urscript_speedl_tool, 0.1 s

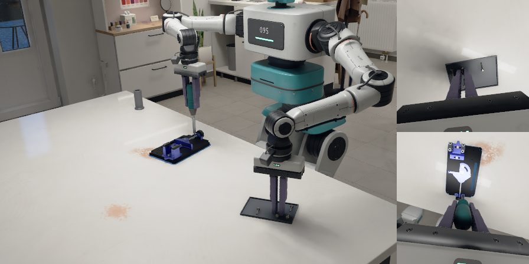R -58 547 1601, 0 100 0, -73 0 68, 35. L 182 685 1045, 0 100 0, -91 0 41, 9. Base. Camera 703, -2 38 92, 100 6 0

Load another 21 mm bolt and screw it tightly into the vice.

speedl(in_tool([0.000, 0.000, 0.000, 0.00, 0.00, 0.00]), a=5) # right
rq_move(205) # right
speedl(in_tool([0.000, 0.000, 0.000, 0.00, 0.00, 0.00]), a=5) # left
rq_move(236) # left
set_base([0.000, 0.000, 0.00])
